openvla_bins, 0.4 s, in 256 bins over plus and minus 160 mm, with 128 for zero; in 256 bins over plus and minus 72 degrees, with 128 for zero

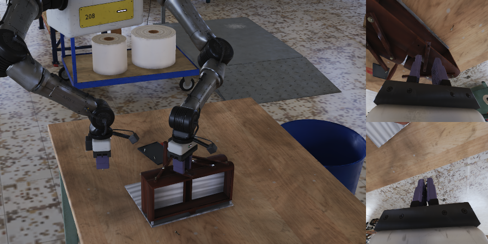R -248 129 1763, -2 88 47, 14 47 -87, 6. L -2 144 1846, -2 88 47, -57 37 -73, 26. Base. Camera 1174, 2 -89 -46

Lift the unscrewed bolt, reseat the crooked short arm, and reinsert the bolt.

128 128 128 128 128 128 0 130 137 134 128 124 126 70 128 128 128
